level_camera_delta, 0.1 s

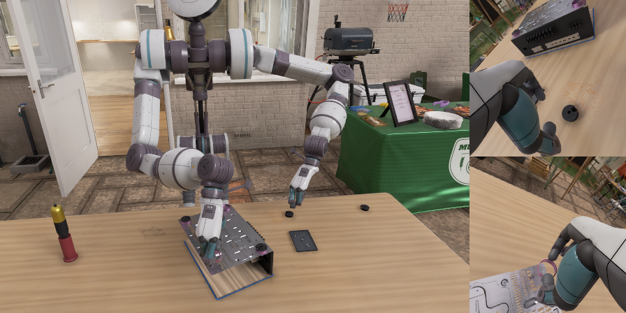R -65 634 688, 1 100 0, -25 1 -97, 16, tips 24 33 133, 25 83 136, 9 56 79. L 255 716 1080, 0 100 0, 51 0 86, 29, tips 24 -24 134, 24 -92 135, 9 -55 93. Base. Camera 782, 0 42 91, 100 1 0

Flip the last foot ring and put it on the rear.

R499506500498499495485t500504498i501493497m500500500 L500500500500500500499t500500500i500500500m500500500 B500500500
